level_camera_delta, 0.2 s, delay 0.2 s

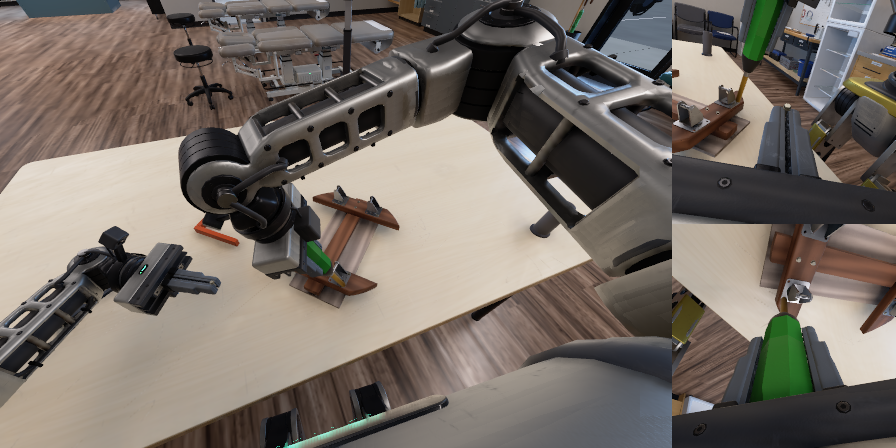R -35 331 205, 34 93 14, -6 -12 99, 33. L -211 375 179, 99 0 -15, -15 0 -99, 2. Base. Head -15 50. Camera 517, 0 77 64, 100 0 0

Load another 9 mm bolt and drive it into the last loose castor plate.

R496493498502500496490 L500499500500500500498 B500500500
